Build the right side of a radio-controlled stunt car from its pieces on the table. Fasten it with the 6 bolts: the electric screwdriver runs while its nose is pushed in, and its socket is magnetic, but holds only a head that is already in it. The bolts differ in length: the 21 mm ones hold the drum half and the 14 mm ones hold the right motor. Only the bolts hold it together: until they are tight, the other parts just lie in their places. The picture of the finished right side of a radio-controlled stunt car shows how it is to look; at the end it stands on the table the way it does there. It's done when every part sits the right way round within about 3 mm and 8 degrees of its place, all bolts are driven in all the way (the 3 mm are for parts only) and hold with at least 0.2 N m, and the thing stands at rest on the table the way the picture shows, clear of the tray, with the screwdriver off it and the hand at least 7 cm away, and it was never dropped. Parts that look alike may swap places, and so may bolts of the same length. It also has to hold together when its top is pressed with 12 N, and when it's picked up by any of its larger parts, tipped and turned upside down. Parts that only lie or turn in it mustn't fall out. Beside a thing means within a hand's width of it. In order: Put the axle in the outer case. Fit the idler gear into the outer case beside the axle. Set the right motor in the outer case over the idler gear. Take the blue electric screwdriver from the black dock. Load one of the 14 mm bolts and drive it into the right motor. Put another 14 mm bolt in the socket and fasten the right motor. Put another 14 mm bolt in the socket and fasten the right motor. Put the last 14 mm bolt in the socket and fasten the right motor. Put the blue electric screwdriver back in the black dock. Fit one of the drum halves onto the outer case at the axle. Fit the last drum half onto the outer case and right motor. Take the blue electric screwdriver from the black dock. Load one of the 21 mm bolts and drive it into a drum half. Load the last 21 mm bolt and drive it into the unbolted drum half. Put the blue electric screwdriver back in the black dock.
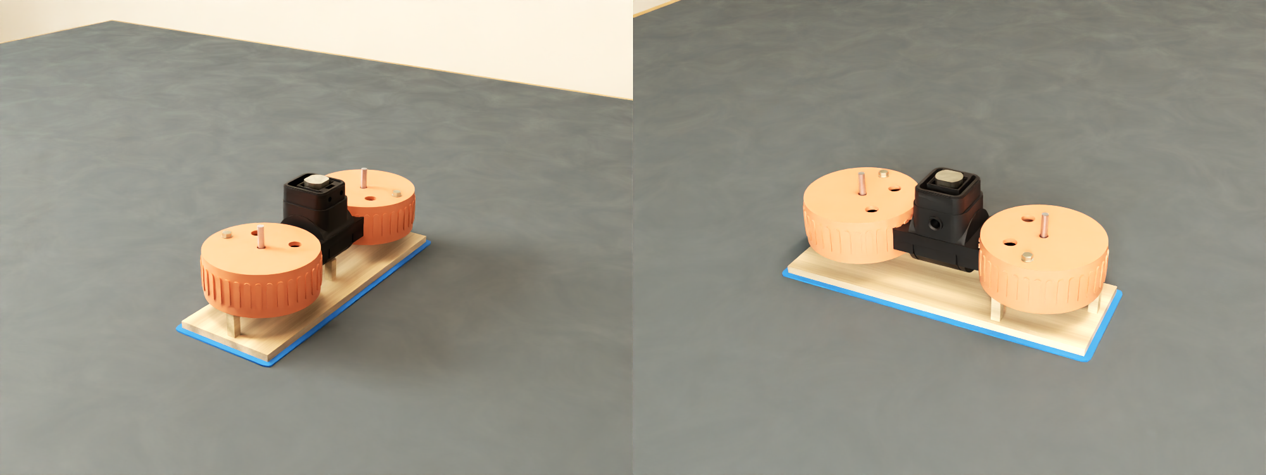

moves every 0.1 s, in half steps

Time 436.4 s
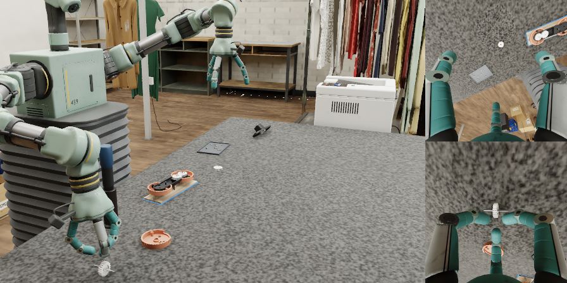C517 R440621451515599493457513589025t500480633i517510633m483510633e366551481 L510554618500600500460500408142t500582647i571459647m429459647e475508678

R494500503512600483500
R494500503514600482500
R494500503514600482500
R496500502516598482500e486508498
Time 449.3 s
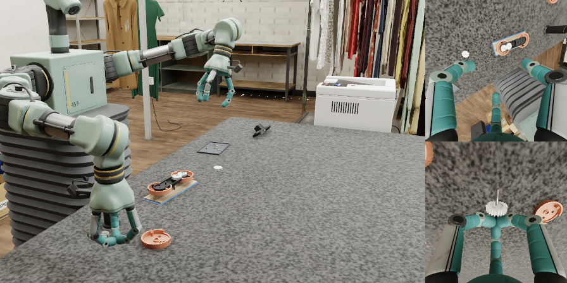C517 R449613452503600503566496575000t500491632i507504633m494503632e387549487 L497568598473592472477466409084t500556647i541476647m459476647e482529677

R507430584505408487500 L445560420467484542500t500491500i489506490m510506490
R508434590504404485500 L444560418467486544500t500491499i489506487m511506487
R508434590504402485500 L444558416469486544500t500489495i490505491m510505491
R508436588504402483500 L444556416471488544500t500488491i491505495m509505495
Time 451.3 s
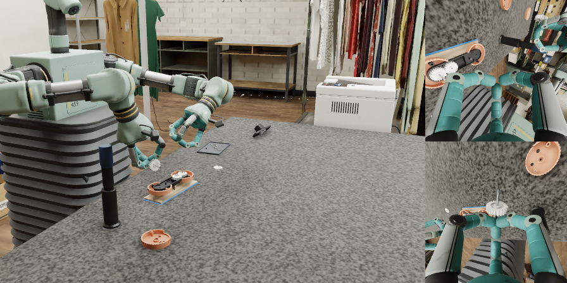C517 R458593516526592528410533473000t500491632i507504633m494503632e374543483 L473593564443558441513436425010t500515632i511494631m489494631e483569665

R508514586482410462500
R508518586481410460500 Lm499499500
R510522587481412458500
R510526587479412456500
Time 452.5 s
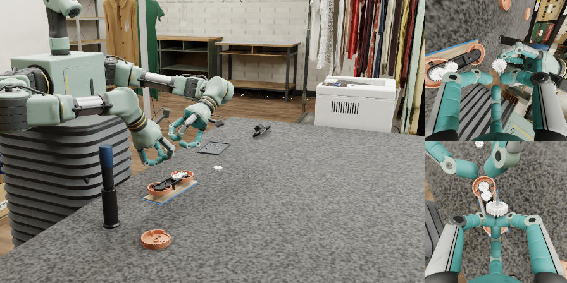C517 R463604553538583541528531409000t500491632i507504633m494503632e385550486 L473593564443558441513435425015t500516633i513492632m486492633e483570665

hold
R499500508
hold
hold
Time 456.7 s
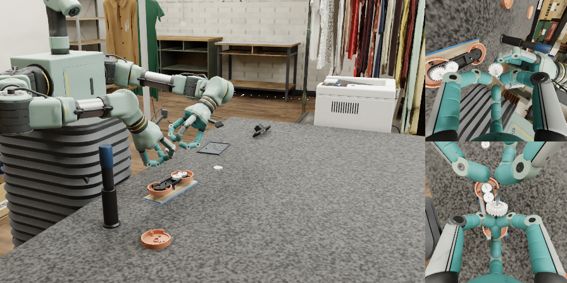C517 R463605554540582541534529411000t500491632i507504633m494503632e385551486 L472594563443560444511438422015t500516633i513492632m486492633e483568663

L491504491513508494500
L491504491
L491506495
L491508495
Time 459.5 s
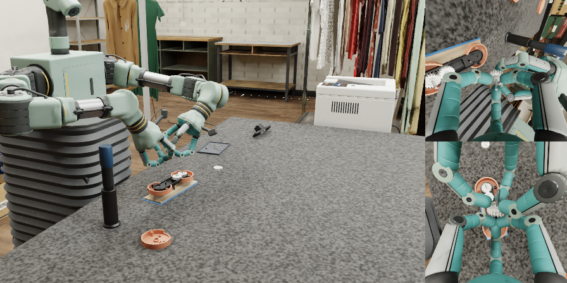C517 R463605554540582542534529411000t500491632i506504633m494503632e385551486 L468599558443564450507442419014t500515632i513492632m487493632e482568656

hold
Lt500495500i496502500m504502500
Lt500496500i496503500m504502500
Lt500495500i496503500m504503500
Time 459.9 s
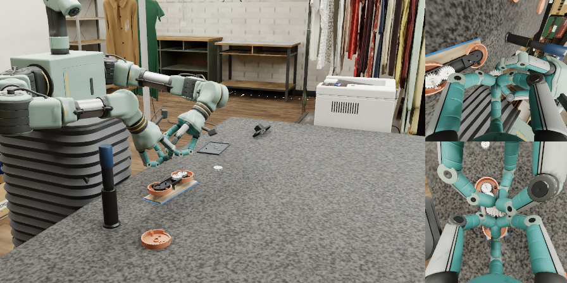C517 R463605554540582542534529411000t500491633i506504633m494503632e385551486 L468599558443564450507442419004t500510633i509495632m491495632e482568656

Lt500495500i496503500m504503500
Lt500500499i499500500m500501500
Lt500498498i497502497m503502497
Lt500496496i494504494m506503494
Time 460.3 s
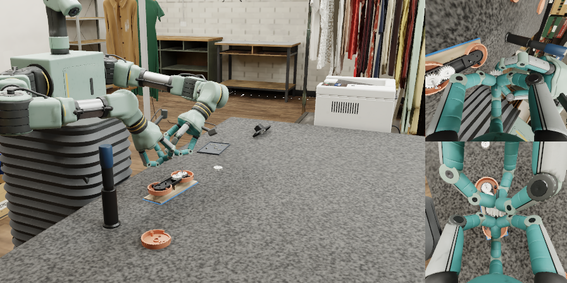C517 R463605554540582542534529411000t500491633i506504633m494503632e385551486 L468599558443564450507442419000t500508633i507496632m493496632e482568656

hold
Rt500503498
hold
hold
Lm506502496
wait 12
Lm506502497
hold
hold
hold
hold
Rt500502499i497498497m503499498
Rt500501499i499499499m501500499
Rt500499500i501500500m499500500
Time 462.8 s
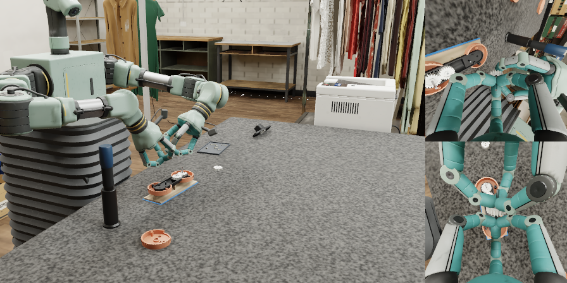C517 R463605554540582541534529411000t500491633i507504633m493503632e385551486 L468599558443564450507442419000t500508632i507496632m493496632e482568656

Rt500497500i502501500m498501500 Lm506501496
Rt500496500i503502500m497502500
Rt500490500i509505500m491505500
Rt500491500i510505500m490506500
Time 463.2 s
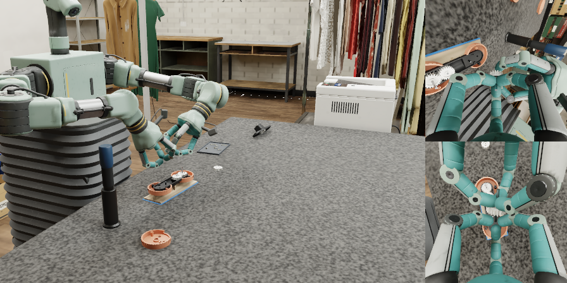C517 R463605554540582541534529411013t500484633i512507633m488506632e385551486 L468599558443564450507442419000t500508632i507496632m493496632e482568656

Ri508504500
hold
Li495504496
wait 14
R498494502
R496490500
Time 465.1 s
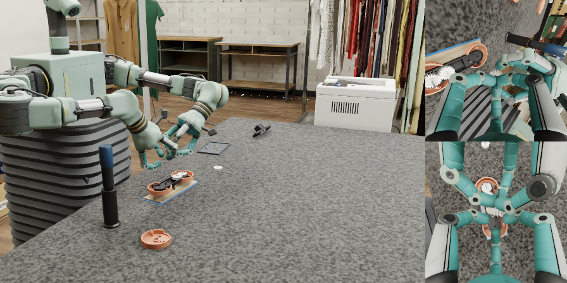C517 R463605554540582542534529411025t500479633i518510633m482510632e385551486 L468599558443564450507442419000t500508632i507496632m493496632e482568656

R491480495
R485468488 Li495505496
R475450477
R468432467500502502500 L500494504m506500497
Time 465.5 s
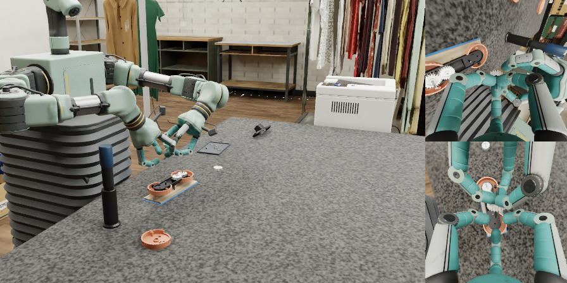C517 R462601552540582541534529410025t500479633i518510633m482510632e382549485 L468599558443564450507442419000t500508632i507496632m494496632e482568656

R461416454498502504500 L505490507502500500500m505501497
R455404441497506508500 L507486511t500496497i494504496
R451402427494510515500 L510484513510496499500
R448402417492514519500 L509486511518492498500i494503496m504503497
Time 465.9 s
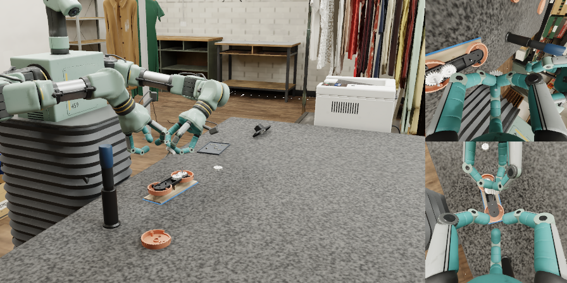C517 R456588544538584539531529409025t500479633i518510633m482510632e374543483 L469598559443565450507444418000t500508632i508497632m494495632e482566656

R447410409491516523500 L502492504534484496500
R445418404489518525500 L493500495548476495500
R442434398487520528500 L482510484561466491500
R440448394485522530500 L475520477569458486500
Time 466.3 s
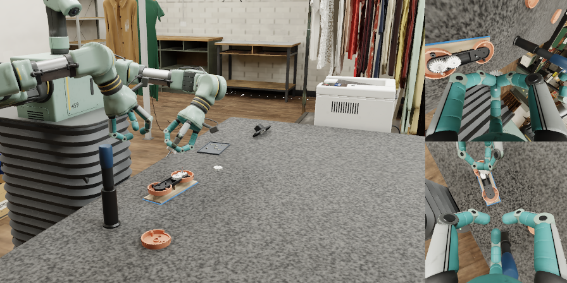C517 R449577531532589533521527406025t500479633i518510633m482510632e366535482 L469598560447574458513458410000t500508632i508497632m494495632e482559652

R439464390483524530500 L471526473572452482500
R439478388483526530500e468466504 L471528473572450478500
R439486386481528530500 L471530475566450476500
R436488382481528528500 L471532477560452475500
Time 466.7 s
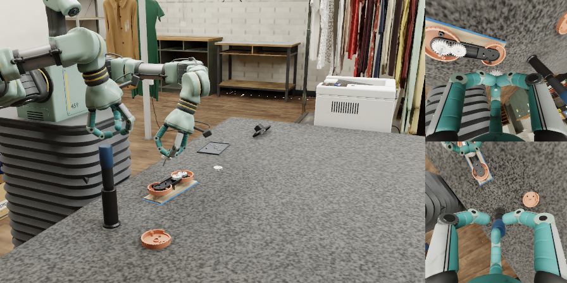C517 R438572511520596521503521402025t500479633i518510633m482510632e359530482 L465603555464592481537495407000t500508632i508497632m494495632e478549637

R436484382479528529500 L474540483548458476500
R436480382479528527500 L480546486536468480500i493503495
R443480390479526525500 L487550493522478485500
R451478401478524523500 L494550499
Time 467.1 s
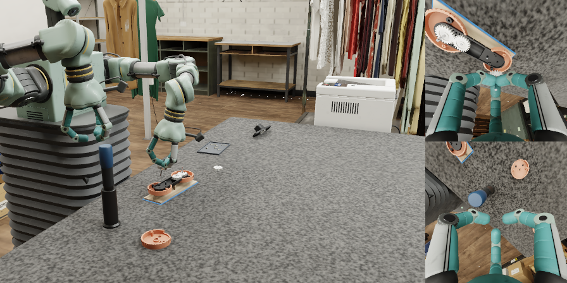C517 R428570492508599509486510401025t500479633i518510633m482510632e355526483 L462610553477597497555511417000t500508632i507496632m494495632e473546625

R463482422482520518500 L496542502m504503497
R473484443485514514500 L498530502
R482488466 L498518502
hold
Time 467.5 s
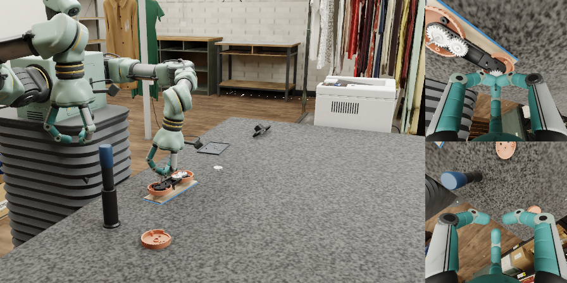C517 R423567481501600501477501403025t500479633i518510633m482510632e354523484 L462616553479598499557511418000t500508632i507496632m494495632e472549624

Li493502495
hold
hold
R500496502
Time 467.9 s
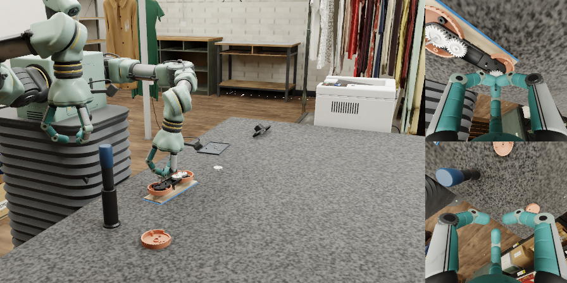C517 R423567480500600500477500403025t500479633i518510633m482510632e354523484 L462617553479598499557511418000t500508632i507496632m494495632e472550624

Lm503503497
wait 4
Lm503504498
hold
hold
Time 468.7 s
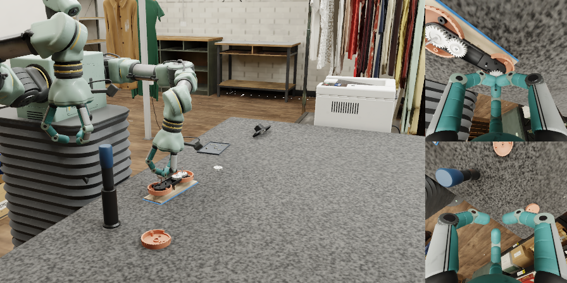C517 R423567480500600500477500403025t500479633i518510633m482510632e354523484 L462617553479598499557511418000t500508632i507496632m493496632e472550624

Lm504503498
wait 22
L498498502
L496502500
L494506499
L492510499
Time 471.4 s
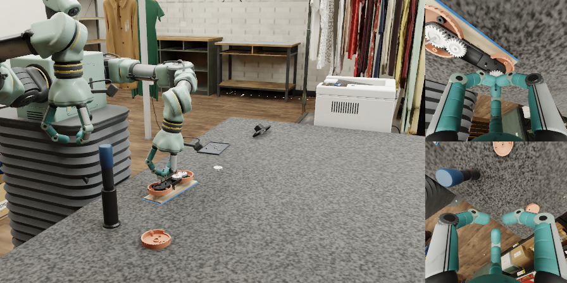C517 R423567480500600500477500403025t500479633i518510633m482510632e354523484 L462617552479598499557511418000t500508632i507496632m494496632e472550623

L494512499
L494510501
L496506500
L498504500i493502495
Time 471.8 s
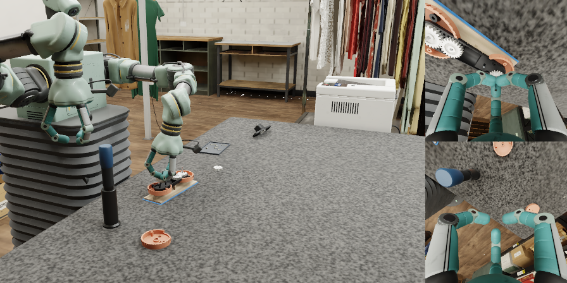C517 R423567480500600500477500403025t500479633i518510633m482510632e354523484 L461619552479598499557511418000t500508632i507496632m494496632e471551623

hold
L498502502
L499500506
hold
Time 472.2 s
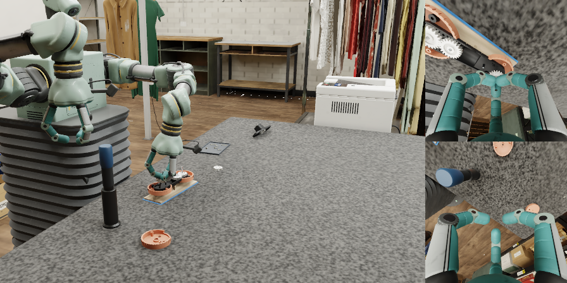C517 R423567480500600500477500403025t500479633i518510633m482510632e354523484 L461619552479598499557511418000t500508632i507496632m494496632e471551623

L501498506
L500498502
hold
L500498502
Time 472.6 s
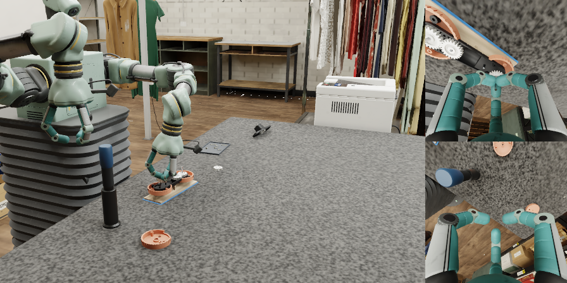C517 R423567480500600500477500403025t500479633i518510633m482510632e354523484 L461619552479598499557511418000t500508632i507496632m494496632e471551623

L500500504m503502498
hold
L500498504
L498498502501500494500
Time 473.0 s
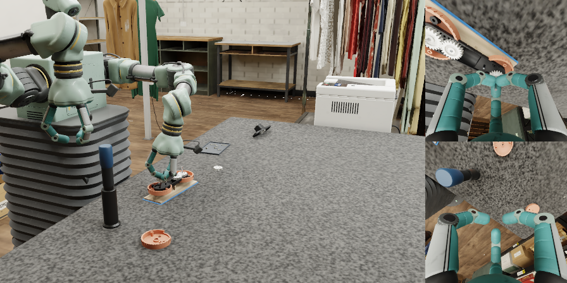C517 R423567480500600500477500403025t500479633i518510633m482510632e354523484 L462619552479598499557511418000t500508632i507496632m494496632e471551623

L494498503502500486500
L490498501502500480500
L488496501501500478500
L488498501501500478500
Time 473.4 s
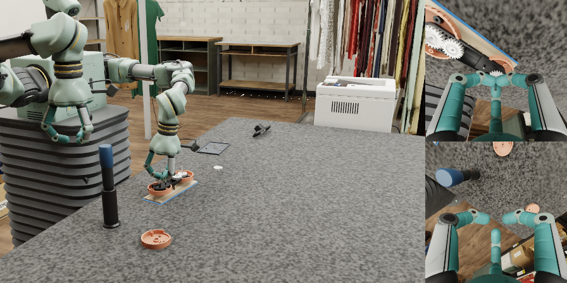C517 R423567480500600500477500403025t500479633i518510633m482510632e354523484 L461619552487599500557508418000t500508632i507496632m493496632e471549622

L488500503501500478500
L488500503501500476500
L488500503501500478500
L492500501500500484500
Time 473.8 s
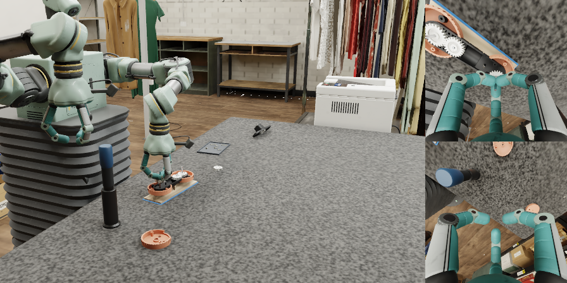C517 R423567480500600500477500403025t500479633i518510633m482510632e354523484 L460619552499600501558501419000t500508632i507496632m494496632e470546620

L498502500
L498502504
L499500506500500498500
L496500504
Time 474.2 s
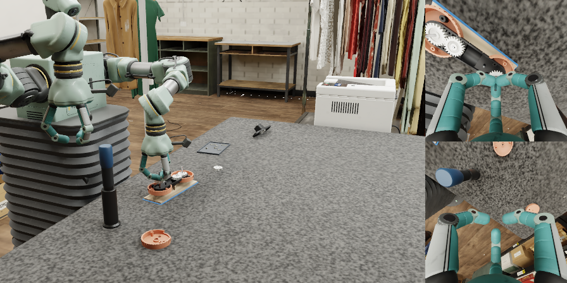C517 R423567480500600500477500403025t500479633i518510633m482510632e354523484 L460620552503600501558499419000t500508632i507496632m494496632e469546620

L496500502i492503494
hold
L498502500m503502499
L500500502
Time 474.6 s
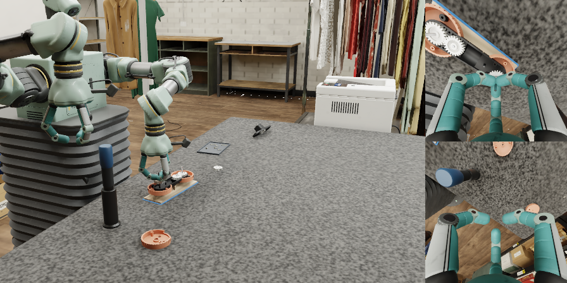C517 R423567480500600500477500403025t500479633i518510633m482510632e354523484 L459620552503600501558499419000t500508632i507496632m494496632e469546619

L500498502
hold
hold
hold
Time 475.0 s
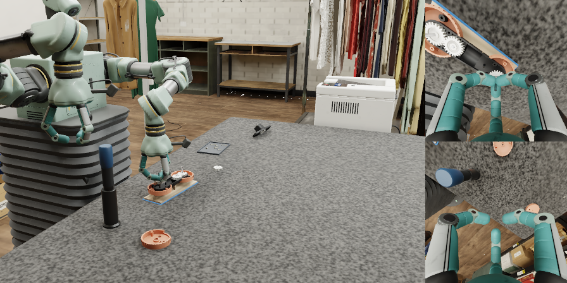C517 R423567480500600500477500403025t500479633i518510633m482510632e354523484 L459620552503600501558499419000t500508632i507496632m494496632e469546619

hold
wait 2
Le489468489
hold
hold
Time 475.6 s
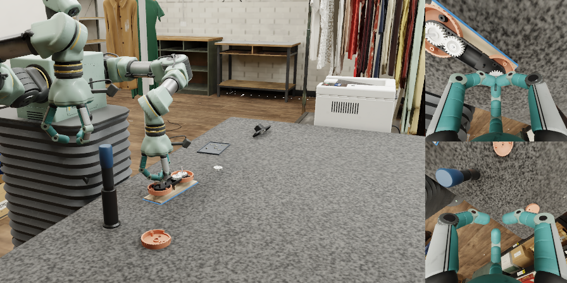C517 R423567480500600500477500403025t500479633i518510633m482510632e354523484 L460620552503600501558499419000t500508632i507496632m494496632e468543619

hold
hold
hold
hold
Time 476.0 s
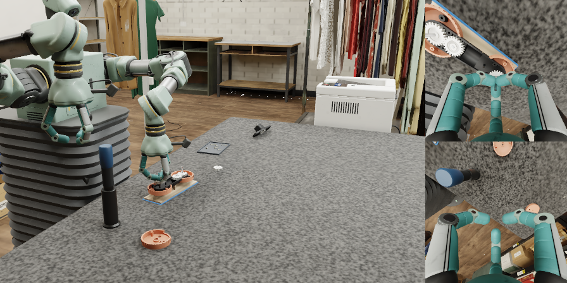C517 R423567480500600500477500403025t500479633i518510633m482510632e354523484 L459620552503600501558499419000t500508632i507496632m494496632e468541618

hold
hold
hold
Li492504494
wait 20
L498502502500506500500
L498506504502510500500
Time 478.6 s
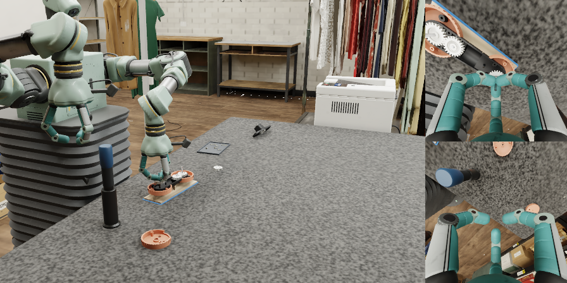C517 R423567480500600500477500403025t500479633i518510633m482510632e354523484 L459620552503600501558499419000t500508632i507496632m494496632e468541618

L498510502502514500500
L496512502502516500500
L498512502
L498510502
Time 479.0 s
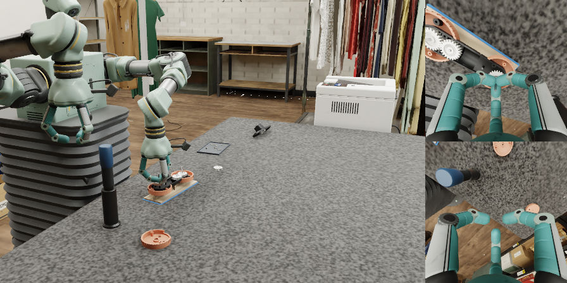C517 R423567480500600500477500403025t500479633i518510633m482510632e354523484 L459622552503600502551500414000t500508632i507496632m494496632e467542618

L498512504
L498512504
L498512504
hold
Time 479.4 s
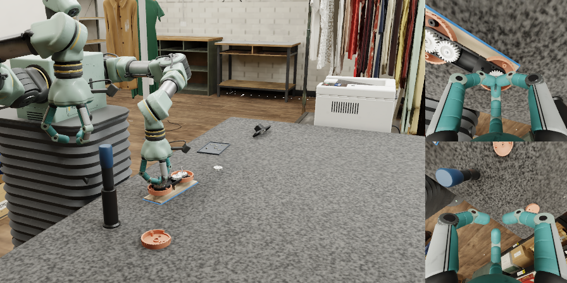C517 R423567480500600500477500403025t500479633i518510633m482510632e354523484 L459623552503600502550500414000t500508632i507496632m494496632e467543617

L500506502
L500506502i492504493
hold
L498506504
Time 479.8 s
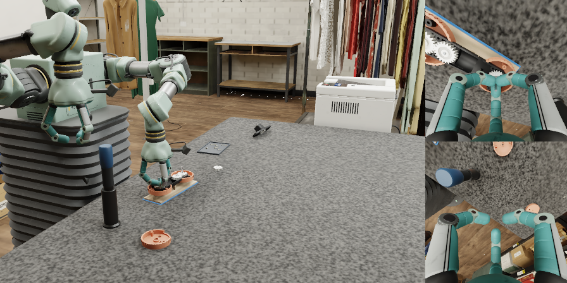C517 R423567480500600500477500403025t500479633i518510633m482510632e354523484 L459624552503600502550500414000t500508632i507496632m494496632e467544617

hold
L498504504
L498504502
L498506502
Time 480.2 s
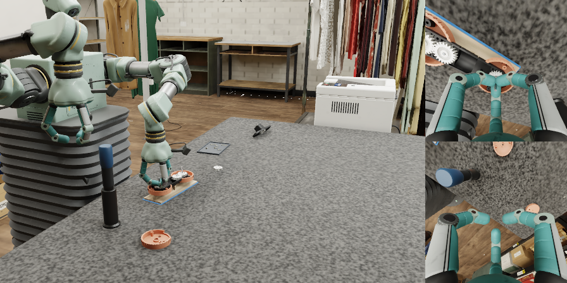C517 R423567480500600500477500403025t500479633i518510633m482510632e354523484 L459625552503600502550500414000t500508632i507496632m494496631e467544617

hold
R498498502
L498498502
Lm502501500
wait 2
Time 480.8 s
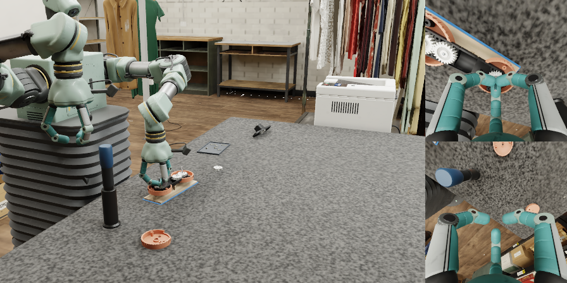C517 R423567480500600500477500403025t500479633i518510633m482510632e354523484 L459625551503600502550500414000t500507631i507495632m494496631e467544617

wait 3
L496498504t500498499i495503497m501501500
Lt500499500i499500500m501500500
Lt500501500i501499500m499499500
Lt500503500i502498500m498499500
